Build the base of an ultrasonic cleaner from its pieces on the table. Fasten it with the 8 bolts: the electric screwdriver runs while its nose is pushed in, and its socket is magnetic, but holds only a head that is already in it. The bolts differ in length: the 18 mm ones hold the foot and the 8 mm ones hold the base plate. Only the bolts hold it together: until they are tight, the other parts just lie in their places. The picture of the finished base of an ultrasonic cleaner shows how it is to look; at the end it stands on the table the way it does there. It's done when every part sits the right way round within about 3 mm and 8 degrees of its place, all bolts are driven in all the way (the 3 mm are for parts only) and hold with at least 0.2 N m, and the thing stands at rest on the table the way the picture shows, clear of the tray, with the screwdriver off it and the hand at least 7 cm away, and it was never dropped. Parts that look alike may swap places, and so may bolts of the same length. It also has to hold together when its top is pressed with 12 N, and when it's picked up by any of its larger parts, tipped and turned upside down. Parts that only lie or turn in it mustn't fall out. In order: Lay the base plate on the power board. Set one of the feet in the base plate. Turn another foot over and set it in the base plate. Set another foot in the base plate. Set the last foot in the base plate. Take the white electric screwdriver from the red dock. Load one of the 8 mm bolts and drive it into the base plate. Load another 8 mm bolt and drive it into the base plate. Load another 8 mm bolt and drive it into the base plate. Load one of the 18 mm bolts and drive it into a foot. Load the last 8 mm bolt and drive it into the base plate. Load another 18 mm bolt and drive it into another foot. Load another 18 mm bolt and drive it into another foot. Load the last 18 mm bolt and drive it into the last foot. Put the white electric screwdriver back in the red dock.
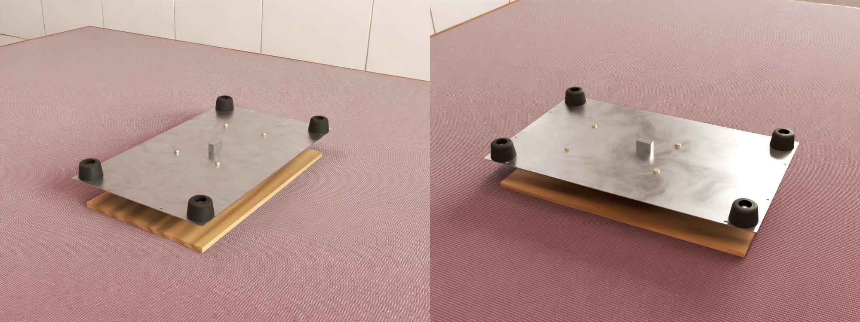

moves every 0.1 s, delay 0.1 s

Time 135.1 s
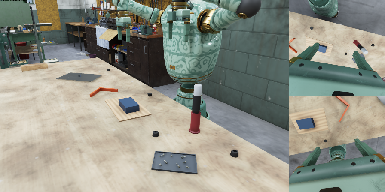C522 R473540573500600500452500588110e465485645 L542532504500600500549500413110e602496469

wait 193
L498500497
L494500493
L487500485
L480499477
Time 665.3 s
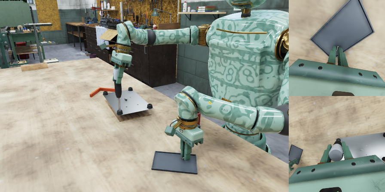C522 R471573474476596487453500588031e508534548 L537621403501600500453500588008e607576388

hold
hold
R500505500
hold
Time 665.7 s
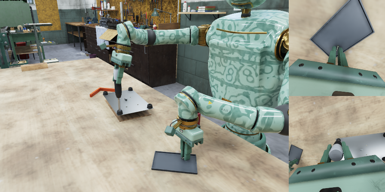C522 R471573474476596487452500588031e508534548 L537621403501600500453500588008e607576388

hold
hold
hold
hold
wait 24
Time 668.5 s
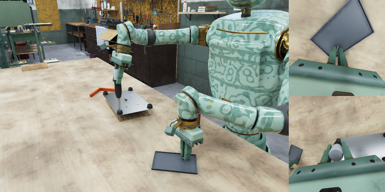C522 R471573474476596487453500588031e508534548 L537621403501600500453500588008e607576388

hold
hold
hold
hold
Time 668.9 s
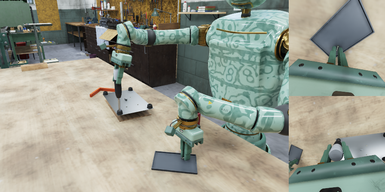C522 R471573474476596487453500588031e508534548 L537621403501600500453500588008e607576388

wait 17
R501495500 L500501500499499500497
R500475499
R500467499 L500501500500500500500
R501475499 L500501500500500501497
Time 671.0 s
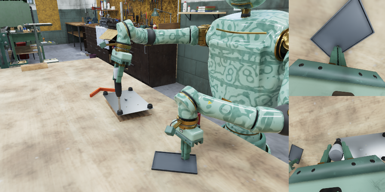C522 R471569474476596487453500588031e508532548 L537621403501600499452501588002e607576388

R501492500 L500501501500500500500
hold
L500501500500500500505
hold
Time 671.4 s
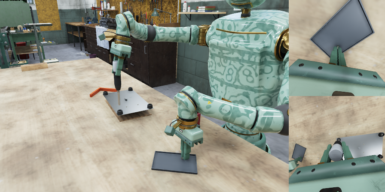C522 R471563474476596487453500588031e508528547 L537621403501600500452501588002e607576388

hold
hold
L501498500
L501494501
L500489501501498500500
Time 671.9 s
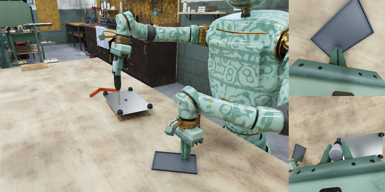C522 R471563474476596487453500588031e508528547 L537620403501600500452501588002e607576388

L500485503502493501500
L499485505505485502500
L498487509508475502500
L498491512512465501500e504501497
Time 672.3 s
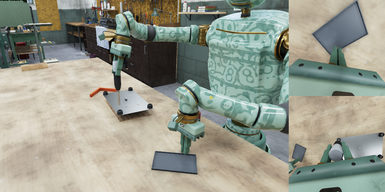C522 R471563474476596487453500588031e508528547 L536615405499600504439496579002e607574386

L497495514515457501500
L497498515517453499500
L497497516518452497500
L497497517520452495500
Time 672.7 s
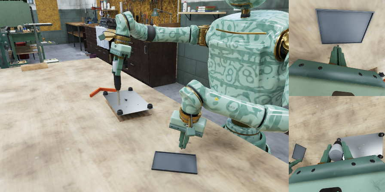C522 R471563474476596487453500588031e508528547 L535613411490597523405485526002e609574384

L496497516521453493500e511509501
L495497516522454490500
L496497517524455488500
L497496516525457486500
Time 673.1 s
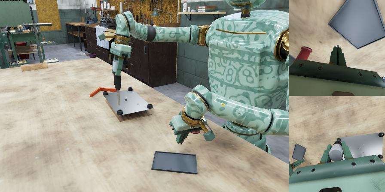C522 R471563474476596487453500588031e508528547 L533612418480589541410500456002e614577384

L497496516526459484500
L496497516527460482500
L496496516529461480500
L496496515530463478500e509510505
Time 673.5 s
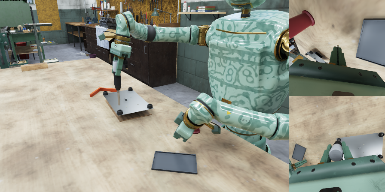C522 R471563474476596487453500588031e508528547 L531611424471576558455542421002e618580384

L497496515531466476500
L497496515531468475500
L497496515532470473500
L497495515533472472500
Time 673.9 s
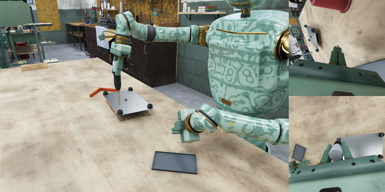C522 R471563474476596487453500588031e508528547 L530609430463560571515580441002e621583386

L498496515534474470500
L498495515534477469500
L498494515535480468500
L497493515535482467500
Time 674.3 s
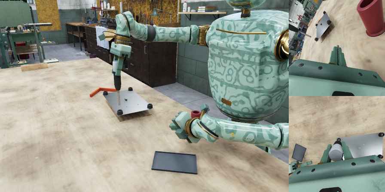C522 R471563474476596487453500588031e508528547 L529607437458540581564576496002e624586387

L498494515536484466500
L498495515535487468500
L497496512531491471500
L497497510525494477500
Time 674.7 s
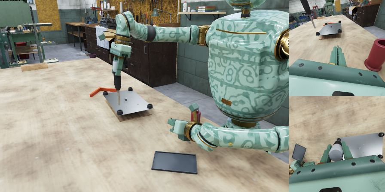C522 R471563474476596487453500588031e508528547 L527605443454519587587528541002e625589390

L498498509517496484500
L499498508510498491500
L499499505504499496500
L499499503
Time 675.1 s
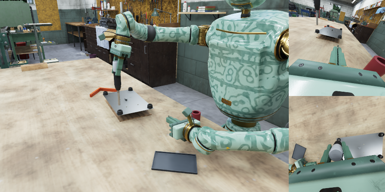C522 R471563474476596487453500588031e508528547 L526605446453510588588499548002e624590392

hold
hold
L501500500
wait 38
R502498500
R507497498
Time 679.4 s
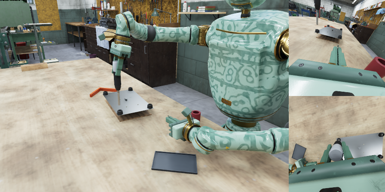C522 R471563474476596487453500588031e508528547 L526605447452510587588498548002e624590392

R513496494
R523495489
R532493485
R539492481
